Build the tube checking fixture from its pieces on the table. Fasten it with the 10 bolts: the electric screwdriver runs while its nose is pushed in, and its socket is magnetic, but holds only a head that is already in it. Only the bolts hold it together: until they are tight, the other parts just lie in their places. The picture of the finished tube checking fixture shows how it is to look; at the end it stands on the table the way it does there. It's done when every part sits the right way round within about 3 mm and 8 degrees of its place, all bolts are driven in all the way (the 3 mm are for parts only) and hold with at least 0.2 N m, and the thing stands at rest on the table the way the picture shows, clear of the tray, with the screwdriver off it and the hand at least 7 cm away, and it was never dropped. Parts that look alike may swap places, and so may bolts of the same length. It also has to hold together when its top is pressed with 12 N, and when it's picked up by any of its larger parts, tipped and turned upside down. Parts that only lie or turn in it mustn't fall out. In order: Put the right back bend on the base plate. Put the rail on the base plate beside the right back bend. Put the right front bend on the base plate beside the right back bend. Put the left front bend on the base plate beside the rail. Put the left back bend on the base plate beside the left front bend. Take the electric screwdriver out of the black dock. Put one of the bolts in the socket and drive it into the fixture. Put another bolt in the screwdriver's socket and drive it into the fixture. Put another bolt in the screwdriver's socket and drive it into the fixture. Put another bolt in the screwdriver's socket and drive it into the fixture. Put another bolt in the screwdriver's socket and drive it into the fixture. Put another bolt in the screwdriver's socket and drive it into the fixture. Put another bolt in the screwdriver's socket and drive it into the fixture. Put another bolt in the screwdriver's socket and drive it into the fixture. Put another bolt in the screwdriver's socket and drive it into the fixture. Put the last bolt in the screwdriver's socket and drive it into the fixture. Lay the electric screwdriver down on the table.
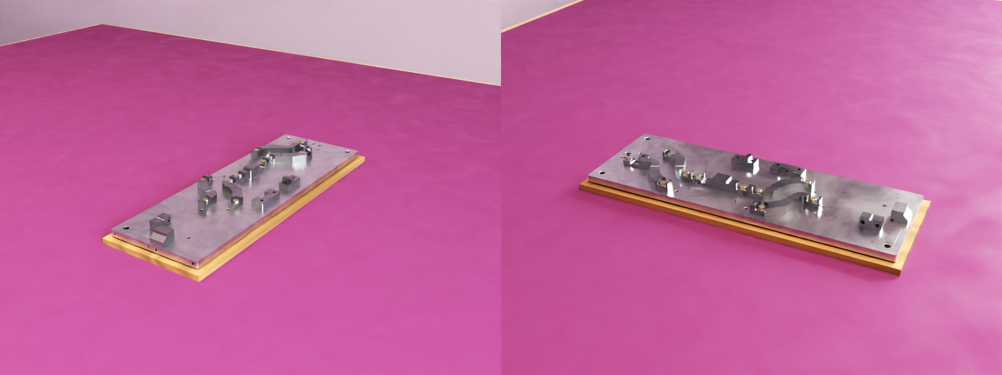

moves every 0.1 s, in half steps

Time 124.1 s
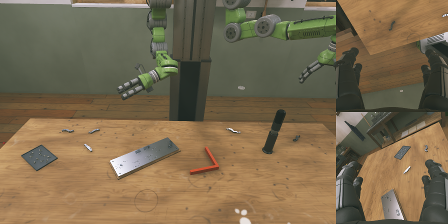C533 R448613461416529454473551581126t518426647i518574647m482574647r482426647e486594564 L672599469503599511407499536126t518574647i518426647m482426647r482574647e619550520

R559462428506440549500
R565468435506440549500
R569476439505442546500
R571484446507444543500
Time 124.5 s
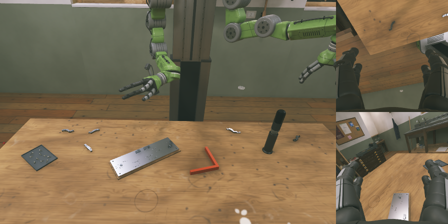C533 R462605445437504422426529561126t518426647i518574647m482574647r482426647e485595567 L672599469503599511407499536126t518574647i518426647m482426647r482574647e619550520

R570488453508444541500
R571496460509444539500e502494514
R570504468508448535500
R563510474509450533500
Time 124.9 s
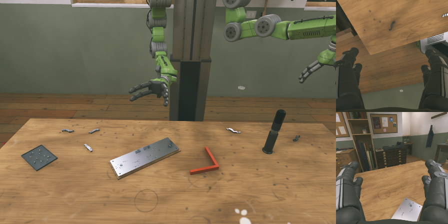C533 R479603434472496404404501528126t518426647i518574647m482574647r482426647e485595569 L672599469503599511407499536126t518574647i518426647m482426647r482574647e619549520

R553518480512452532500
R542524486515454529500
R530530492519456526500
R521536497521460525500e511490490
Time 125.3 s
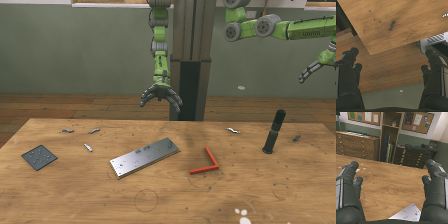C533 R491608429506504400403477493126t518426647i518574647m482574647r482426647e487593569 L672599469503599511407499536126t518574647i518426647m482426647r482574647e619549520

R516540503525462527500
R513542506529462529500
R514540508529460529500e503494470
R516536509527460532500
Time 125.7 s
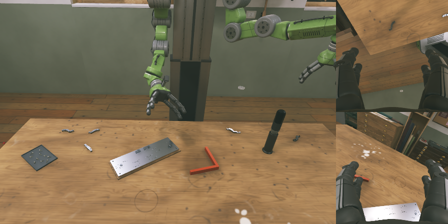C533 R497618430531526409416462461126t518426647i518574647m482574647r482426647e488592565 L672599469503599511407499536126t518574647i518426647m482426647r482574647e619550520

R517528512526458534500
R517518516524454535500
R515512520520452538500
R508506521517452539500
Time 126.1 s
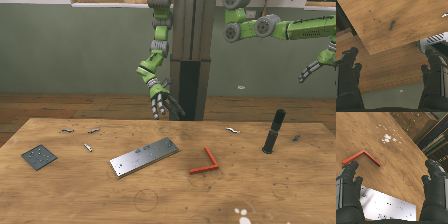C533 R502623433547551428447451431126t518426647i518574647m482574647r482426647e487590556 L672599469503599511407499536126t518574647i518426647m482426647r482574647e619550520

R500502524517452539500
R491498529517452539500
R481494531517454536500
R472490531515458535500
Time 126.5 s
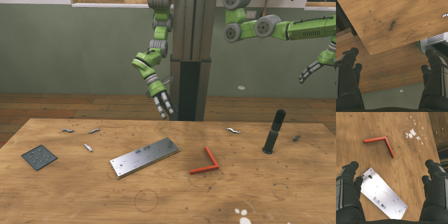C533 R501624439550572452489451414126t518426647i518574647m482574647r482426647e485586547 L672599469503599511407499536126t518574647i518426647m482426647r482574647e619550520

R465488533515460535500
R459486532515462535500
R454482529515462535500
R452478529514466533500
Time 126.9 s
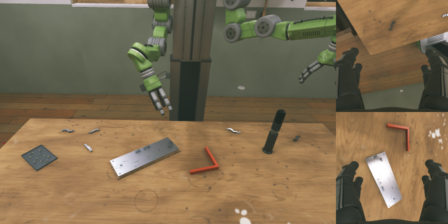C533 R493622446539588473526461412126t518426647i518574647m482574647r482426647e484581540 L672599469503599511407499536126t518574647i518426647m482426647r482574647e619550520

R450476528513470530500
R449474525514472528500
R448474522513474526500
R451474520511476525500
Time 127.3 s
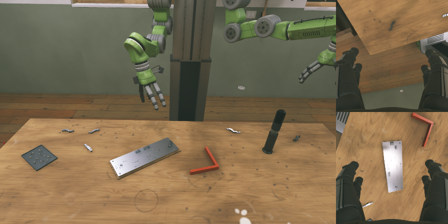C533 R482618452523597488551477417126t518426647i518574647m482574647r482426647e482576535 L672599469503599511407499536126t518574647i518426647m482426647r482574647e619550520

R455474517510478522500
R459474517509482519500
R463474514508484517500
R466478513508486517500e498492486
